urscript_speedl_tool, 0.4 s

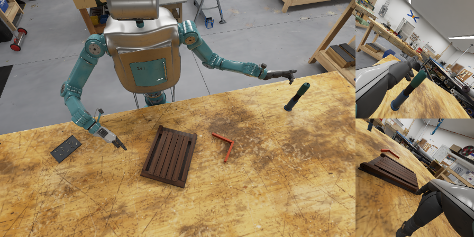R -336 874 412, 22 98 -4, 78 -20 -60, 70, tips 15 -12 123, 15 102 125, 7 44 74. L 594 764 702, 52 17 -84, -85 -2 -53, 0, tips 65 -95 80, 23 -80 105, 5 -84 111. Base. Camera 961, -2 84 54, 100 3 0

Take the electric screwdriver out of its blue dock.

speedl(in_tool([0.000, 0.000, 0.000, 0.00, 0.00, 0.00]), a=5) # right
rq_move(69) # right
set_thumb([0.000, 0.000, 0.000]) # right
set_index([0.000, 0.000, 0.000]) # right
set_middle([0.000, 0.000, 0.000]) # right
speedl(in_tool([0.020, -0.204, 0.041, 0.53, 0.30, 0.00]), a=5) # left
rq_move(255) # left
set_thumb([0.000, 0.000, 0.000]) # left
set_index([0.000, 0.000, 0.000]) # left
set_middle([0.000, 0.000, 0.000]) # left
set_base([0.000, 0.000, 0.000])
